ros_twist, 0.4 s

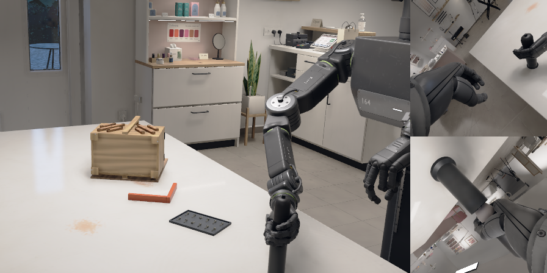R 626 184 117, 96 26 -10, -27 93 -23, 0, tips 14 42 97, 17 48 103, 3 50 102, -10 55 102, -24 56 92. L 517 385 272, 0 0 -100, -98 17 0, 16, tips 13 -25 104, 20 -54 105, 5 -54 106, -8 -34 55, -18 -33 49. Base. Camera 1261 1039 622, -47 -85 -26, -88 47 4

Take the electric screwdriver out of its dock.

right_twist: {linear: {x: 0.004, y: -0.015, z: 0.000}, angular: {x: 0.00, y: 0.00, z: 0.00}}
right_gripper: {position: 0.016}
right_thumb: {thumb_x: -0.007, thumb_y: -0.059, thumb_z: 0.026}
right_index: {index_x: 0.003, index_y: 0.037, index_z: 0.013}
right_middle: {middle_x: 0.000, middle_y: 0.003, middle_z: 0.007}
right_ring: {ring_x: -0.001, ring_y: -0.002, ring_z: 0.000}
right_little: {little_x: 0.001, little_y: 0.002, little_z: 0.000}
left_twist: {linear: {x: 0.000, y: 0.000, z: 0.000}, angular: {x: 0.00, y: 0.00, z: 0.00}}
left_gripper: {position: 0.016}
left_thumb: {thumb_x: 0.000, thumb_y: 0.000, thumb_z: 0.000}
left_index: {index_x: 0.000, index_y: 0.000, index_z: 0.000}
left_middle: {middle_x: 0.000, middle_y: 0.000, middle_z: 0.000}
left_ring: {ring_x: 0.000, ring_y: 0.000, ring_z: 0.000}
left_little: {little_x: 0.000, little_y: 0.000, little_z: 0.000}
cmd_vel: {linear: {x: 0.000, y: 0.000}, angular: {z: 0.000}}
